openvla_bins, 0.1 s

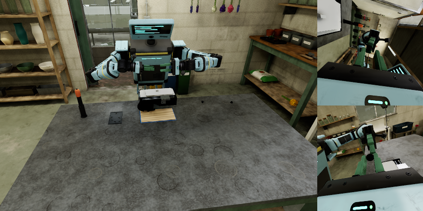R -44 -263 1305, 99 4 16, 12 54 -83, 22. L 23 -265 1303, -99 12 -9, -5 -83 -55, 27. Base. Camera 1593, 0 -84 -54

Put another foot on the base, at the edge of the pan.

123 135 130 126 116 148 37 138 136 125 130 132 116 62 128 128 128
